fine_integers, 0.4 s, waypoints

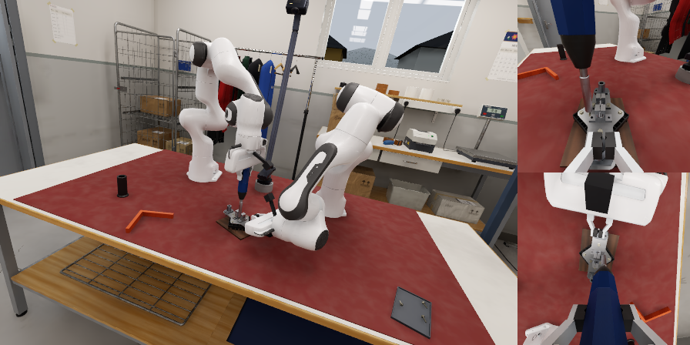R 439 26 236, 0 1 -100, 97 -25 0, 34. L 444 97 82, -42 -88 -21, -90 43 0, 3. Camera 1262 304 576, -90 -25 -35, -31 94 13
43851,2561,23638,-24819,-19129,-86,3417,44370,9694,8190,9860,-15663,7997,315

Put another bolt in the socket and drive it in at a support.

43699,2608,23587,-24818,-19128,-92,2417,44324,9692,7920,9857,-15664,7997,657
